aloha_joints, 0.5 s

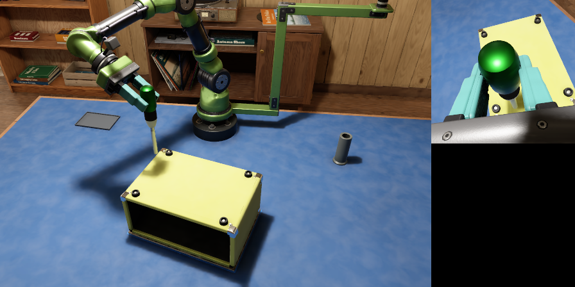R joints 44 18 4 85 10 124 26, 388 -108 348, 30 79 -53, 94 -35 0, 37. Camera 1140 166 814, -78 -11 -61, -13 99 -1
[0.766, 0.306, 0.061, 1.481, 0.176, 2.157, 0.447, 0.39]

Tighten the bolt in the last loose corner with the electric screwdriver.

[0.822, 0.188, 0.049, 1.670, 0.133, 2.180, 0.334, 0.00]
